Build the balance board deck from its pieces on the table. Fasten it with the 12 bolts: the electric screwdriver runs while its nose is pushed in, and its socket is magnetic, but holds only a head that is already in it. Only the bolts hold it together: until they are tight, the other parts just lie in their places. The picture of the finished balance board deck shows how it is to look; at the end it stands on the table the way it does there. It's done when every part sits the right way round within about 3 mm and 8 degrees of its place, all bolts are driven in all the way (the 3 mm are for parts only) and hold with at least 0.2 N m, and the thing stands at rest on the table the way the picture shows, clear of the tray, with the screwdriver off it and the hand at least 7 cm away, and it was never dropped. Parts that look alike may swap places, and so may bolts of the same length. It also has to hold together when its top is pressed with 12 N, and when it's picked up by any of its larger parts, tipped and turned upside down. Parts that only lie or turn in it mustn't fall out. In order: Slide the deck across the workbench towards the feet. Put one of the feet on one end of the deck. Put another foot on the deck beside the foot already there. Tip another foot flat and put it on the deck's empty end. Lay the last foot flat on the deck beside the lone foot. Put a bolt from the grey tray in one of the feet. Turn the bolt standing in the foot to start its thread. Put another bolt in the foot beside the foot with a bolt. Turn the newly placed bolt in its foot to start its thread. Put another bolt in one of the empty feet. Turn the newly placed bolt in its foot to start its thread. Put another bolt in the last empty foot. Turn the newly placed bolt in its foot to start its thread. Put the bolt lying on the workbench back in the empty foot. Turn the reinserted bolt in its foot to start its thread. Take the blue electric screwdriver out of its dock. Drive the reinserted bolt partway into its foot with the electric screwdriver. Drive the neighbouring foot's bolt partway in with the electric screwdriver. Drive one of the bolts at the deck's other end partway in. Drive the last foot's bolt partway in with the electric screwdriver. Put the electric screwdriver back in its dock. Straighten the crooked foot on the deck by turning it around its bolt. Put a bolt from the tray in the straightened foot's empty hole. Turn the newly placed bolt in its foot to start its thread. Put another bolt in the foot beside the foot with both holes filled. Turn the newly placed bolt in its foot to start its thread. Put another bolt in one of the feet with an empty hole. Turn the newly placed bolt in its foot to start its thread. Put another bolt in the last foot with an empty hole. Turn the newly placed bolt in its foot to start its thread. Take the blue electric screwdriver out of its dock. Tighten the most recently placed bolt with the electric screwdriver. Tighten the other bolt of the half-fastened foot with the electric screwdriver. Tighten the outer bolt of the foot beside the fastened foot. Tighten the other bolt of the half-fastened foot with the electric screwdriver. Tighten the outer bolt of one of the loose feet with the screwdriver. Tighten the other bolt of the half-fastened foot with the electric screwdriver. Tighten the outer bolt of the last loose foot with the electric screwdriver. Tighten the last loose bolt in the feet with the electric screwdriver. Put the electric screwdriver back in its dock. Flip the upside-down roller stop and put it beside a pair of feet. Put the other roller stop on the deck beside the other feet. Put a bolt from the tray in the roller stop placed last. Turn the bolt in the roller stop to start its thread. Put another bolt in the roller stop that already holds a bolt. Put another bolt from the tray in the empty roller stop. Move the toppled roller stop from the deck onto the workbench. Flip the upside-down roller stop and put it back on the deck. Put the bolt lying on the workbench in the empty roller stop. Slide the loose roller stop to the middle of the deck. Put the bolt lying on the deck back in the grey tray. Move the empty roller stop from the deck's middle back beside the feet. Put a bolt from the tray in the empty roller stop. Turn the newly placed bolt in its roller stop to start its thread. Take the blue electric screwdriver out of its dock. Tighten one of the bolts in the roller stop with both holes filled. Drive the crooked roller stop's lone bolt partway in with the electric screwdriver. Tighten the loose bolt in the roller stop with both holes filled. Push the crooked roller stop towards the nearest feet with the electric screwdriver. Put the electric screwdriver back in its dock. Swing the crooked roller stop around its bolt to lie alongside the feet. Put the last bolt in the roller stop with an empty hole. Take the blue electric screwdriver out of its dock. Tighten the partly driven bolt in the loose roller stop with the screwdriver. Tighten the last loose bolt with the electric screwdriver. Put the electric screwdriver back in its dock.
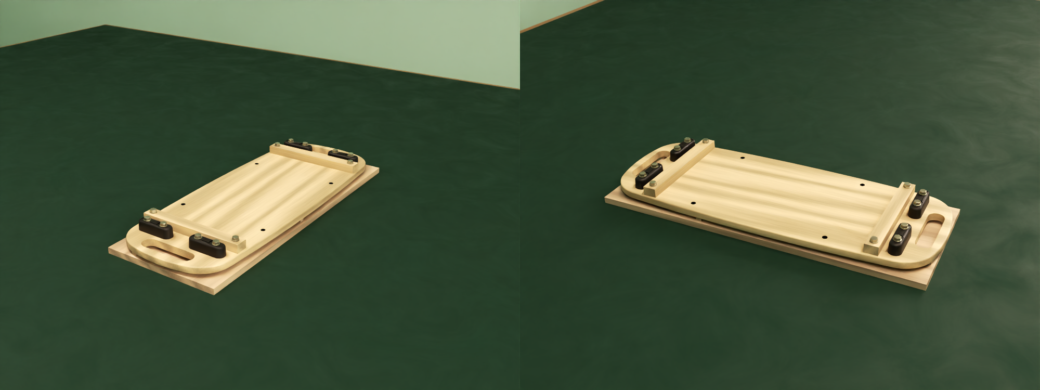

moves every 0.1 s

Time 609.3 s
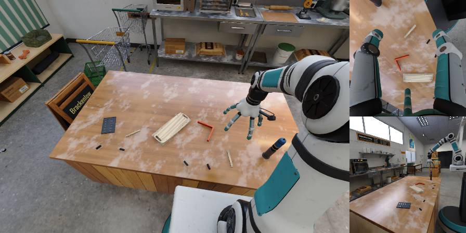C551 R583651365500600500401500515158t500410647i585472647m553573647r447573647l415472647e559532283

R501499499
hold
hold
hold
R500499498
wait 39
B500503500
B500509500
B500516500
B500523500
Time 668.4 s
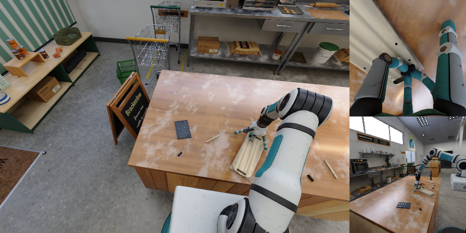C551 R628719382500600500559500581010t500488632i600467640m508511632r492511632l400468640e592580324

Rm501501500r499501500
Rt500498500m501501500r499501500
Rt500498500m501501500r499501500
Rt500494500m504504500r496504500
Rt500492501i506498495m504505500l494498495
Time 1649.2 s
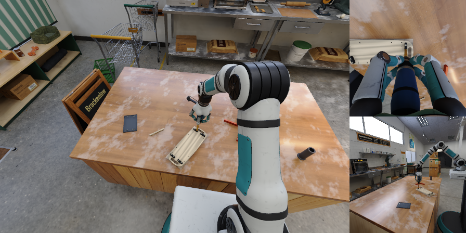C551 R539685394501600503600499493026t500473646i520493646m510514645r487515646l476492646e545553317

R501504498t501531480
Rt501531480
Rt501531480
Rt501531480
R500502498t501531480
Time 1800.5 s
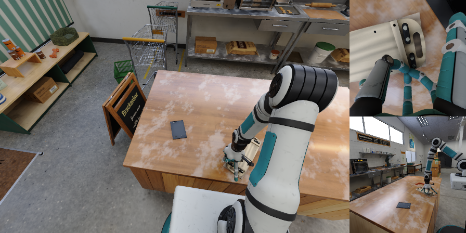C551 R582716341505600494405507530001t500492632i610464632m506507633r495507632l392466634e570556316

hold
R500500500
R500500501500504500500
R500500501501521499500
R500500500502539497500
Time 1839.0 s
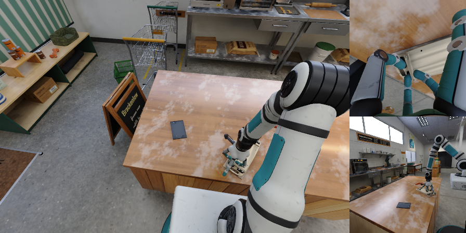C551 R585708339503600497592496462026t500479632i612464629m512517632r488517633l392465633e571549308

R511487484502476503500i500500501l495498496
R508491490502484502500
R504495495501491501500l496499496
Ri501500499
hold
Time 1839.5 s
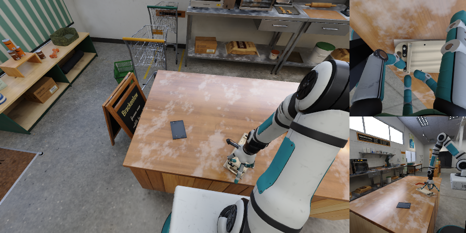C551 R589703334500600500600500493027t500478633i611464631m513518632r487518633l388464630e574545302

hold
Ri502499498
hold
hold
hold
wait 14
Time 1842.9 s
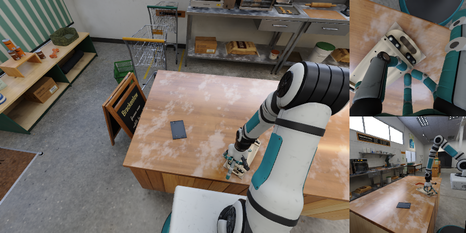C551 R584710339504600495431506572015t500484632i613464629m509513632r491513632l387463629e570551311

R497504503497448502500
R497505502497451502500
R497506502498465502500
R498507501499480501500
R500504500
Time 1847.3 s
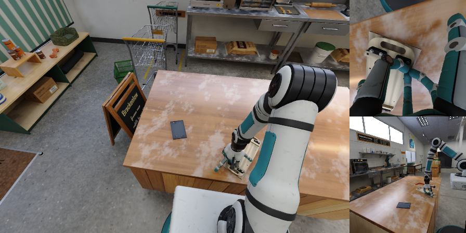C551 R582716341506600494484506599003t500491632i608465633m506508633r494508632l391465633e570556317

R500500499503552497500m499499499
R501500499503553497500
R501500499503554497500
R500500499503554497500
R500499500503554497500
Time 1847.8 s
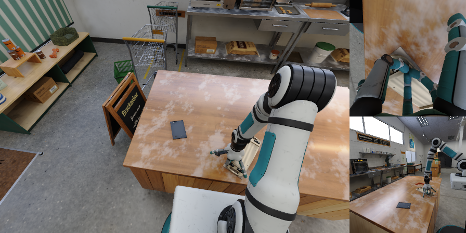C551 R582716341506600494574500567003t500491632i608465633m506508633r494508632l391465633e570556317

R500499500503554497500
R501500499503553497500
R501500499503553497500
R501500500503554497500
R501500500503554497500
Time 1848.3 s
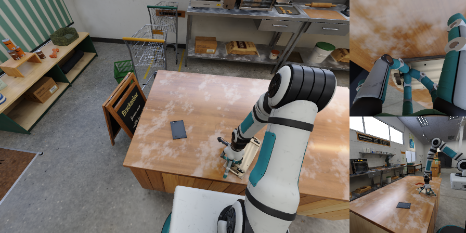C551 R582716341505600494598494483003t500491632i608465633m506508633r494508632l391465633e570556317

R501500499503554497500
R501499499503553497500
R501499499503552497500
R500500499502541497500
R500499499501521498500t500501500m500499500
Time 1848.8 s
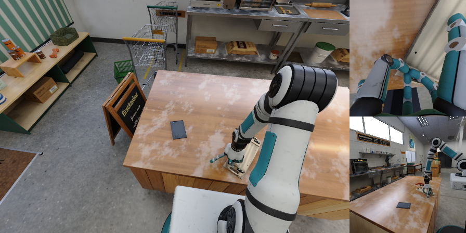C551 R582716342505600494535493406003t500491632i608465633m506508633r494508632l391465633e570556317

R500498499500499500500t500499500m500501500r500501500
R500497499499478501500m501501500r499501500
R501493499498464502500t500498500m501502500r499501500
R501488499498457503500t500498500r499502500
R503486496499457503500t500497500i502500499m502502500r499502500l498499499
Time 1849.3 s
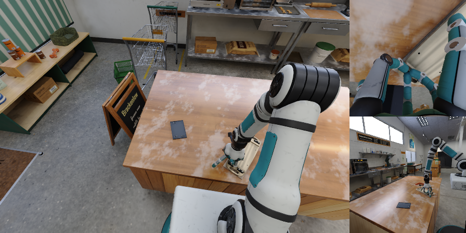C551 R582713341505600494569492428006t500489632i608465633m507509633r493509632l391465633e569554315

R507485491500461504500t500494500i503499498m503504500r497505500l497499497
R510484487501466504500t500491500i504499497m505507499r495507500l497499497
R513484485502470504500t500491500m505507499r495507500
R513486485503473503500m504505500l498499498
R510490488502481502500i501500499
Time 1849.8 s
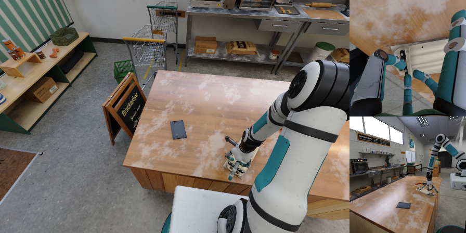C551 R587705336501600499598498482025t500479632i612464630m512517632r488516632l388464630e573547305

R506494492501488502500
hold
hold
R500499499
hold
hold
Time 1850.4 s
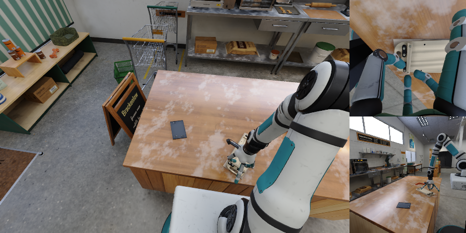C551 R589704334500600500600500493027t500478632i612464629m513517632r487517632l388463629e574545303

hold
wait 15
R500499499500498500500t500501500m499499500r501499500
R499500500500482500500t500504500m497497500r503497500
R498502502500462499500t500505500m497496500r503496500
R497503503499451499500m497496500
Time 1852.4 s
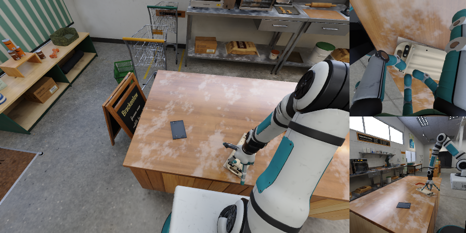C551 R588704334500600500598500521022t500481632i613464629m511515633r489515633l388463629e573546303

R497503503499448500500t500501499m499499499r501499499
R497503502499448500500t500506496i497501503m496495496r504495496l503501503
R497503502499448500500t500511492i494502505m494491492r506491492l505502504
R497503502499448500500t500512492i494502505m493490492r507490492l506502505
R498503502498448500500t500507495i494502505m495493495r505493495l506502505
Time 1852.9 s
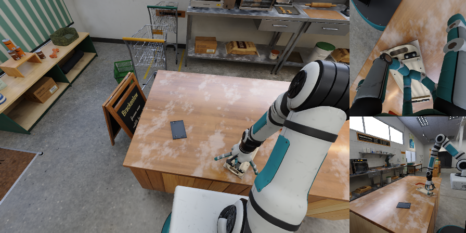C551 R587707336502600498528501596000t500493625i607465634m506506627r494506626l393465633e572547306

R498503502498448501500t500492507i505498496m503506506r497506506l496499497
R497502502498448501500
R498502503499448501500m503507505l494498495
R498502503499448501500
R498502502498448501500
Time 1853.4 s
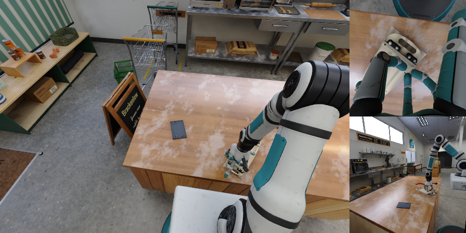C551 R586708338503600497444504583015t500484632i612463630m509512633r491512632l388464630e572549308

R497503502498448501500
R497503502498448501500
R498503502498448501500
R498503502497448501500
R498503503497449502500
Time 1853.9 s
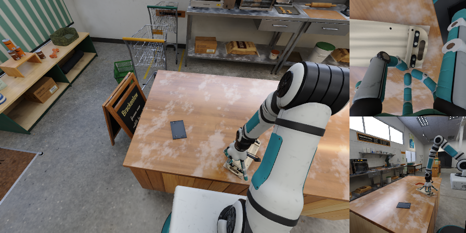C551 R584710340504600495401504490016t500484632i613463629m510513633r491512633l387463629e571551311

R497502503497448502500
R497502502498448502500
R498503501498449502500
R498503501497450502500
R499505501497462502500
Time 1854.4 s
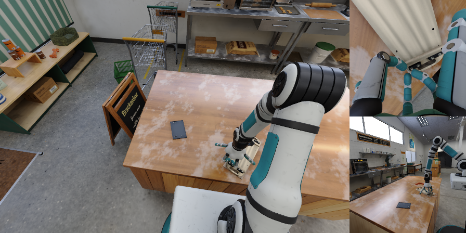C551 R582712341505600494450498414016t500484632i613463629m510513633r491512633l387463629e569553313

R499507501499478501500
R500505499500491501500
hold
R501500499500500500500
hold
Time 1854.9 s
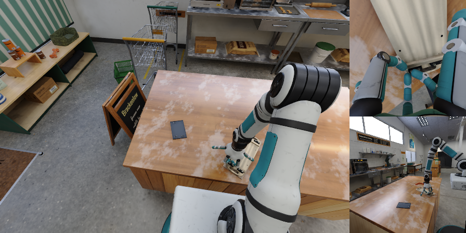C551 R582714341505600494461497408016t500484632i613463629m510513633r491512633l387463629e570554315

hold
R500499499
hold
R500500499
R500502499
R500503500
R500504500
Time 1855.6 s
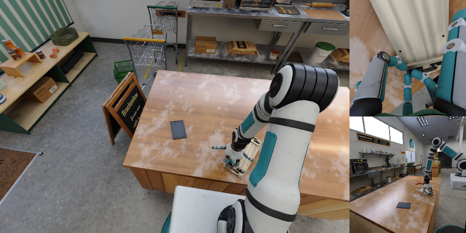C551 R582715341505600494461497408016t500484632i613463629m510513633r491512633l387463629e570555316

R500503500
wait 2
Rt500501500m499499500r501499500
Rt500505500m497496500r503496500
hold
Rt500505500m497496500r503496500
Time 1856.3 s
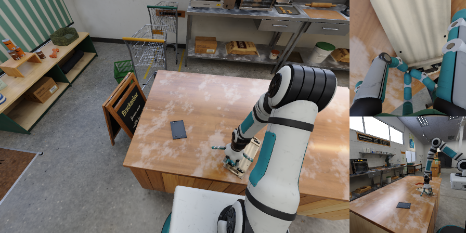C551 R582716341505600494461497408009t500488632i613463629m508510633r493510633l387463629e570556317

Rt500505500m497496499r503496499
Rt500505500m496496499r503496499
Rt500503500m496495500r501500499
Rt500500499m499499499r502499499l501500500
Ri499501501l502501502
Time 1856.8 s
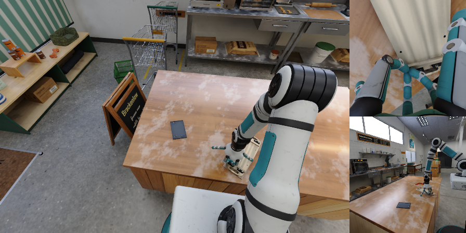C551 R582716342505600494461497408003t500491633i613463629m506507635r494508633l388463630e570556317

Rl503501502
Rt500501499i498501502r501499499l503501503
Ri498500502
hold
Ri499500501
hold
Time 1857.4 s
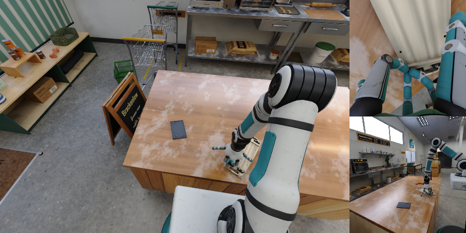C551 R582716341505600494461497408003t500490632i610464632m506508633r494508633l391465633e570556317

hold
R501500499500502500500
R501500499501519499500
R501500499503540497500
R501500499503550497500
R501499499503551497500
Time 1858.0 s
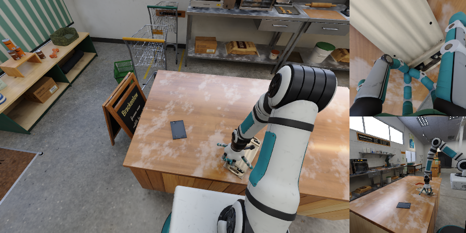C551 R582716341506600495429500430003t500491632i610464632m506507633r494508633l391465633e570556317

R500500499503551497500
R500501499503551497500
R500500498502551497500
R500500499502552497500
R500500499503553497500
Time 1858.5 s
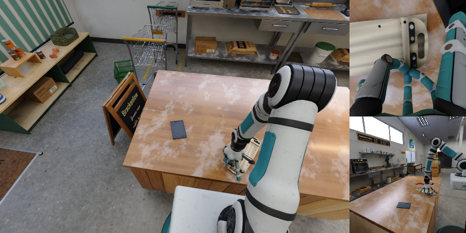C551 R582716341506600494402507518003t500491632i610464632m506508633r494508633l391465633e570556317

R500500499503553497500
R500500499503553497500r500498500
R500500499503553497500
R500500500503553497500
R500500500503553497500m499499499
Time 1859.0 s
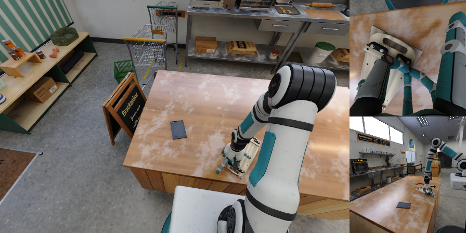C551 R582716341505600494471507596003t500491632i610464632m506508633r494508633l391465633e570556317

R500499500503553497500
R501499499503553497500
R501500499503553497500m499500499r500499499
R500500499503553497500
R500499499503553497500
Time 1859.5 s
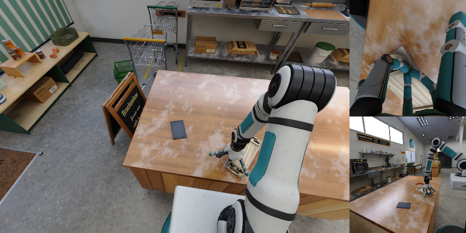C551 R582716342505600494565501576003t500491632i610464632m506508633r494508633l391465633e570556317

R501500499503553497500
R501500499503553497500
R501500500503553497500r501499500
R501501500503553497500
R500501499502553497500
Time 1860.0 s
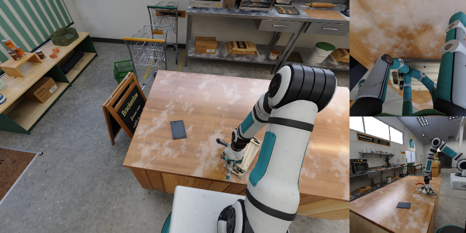C551 R582716342505600494599494487003t500491632i610464632m507508633r494507633l391465633e570556317

R500500499503553497500
R500499499503553497500
R501499499503553497500
R501499499503552496500r501500499
R500499499502537497500t500499500i501500499m500500499r500501499
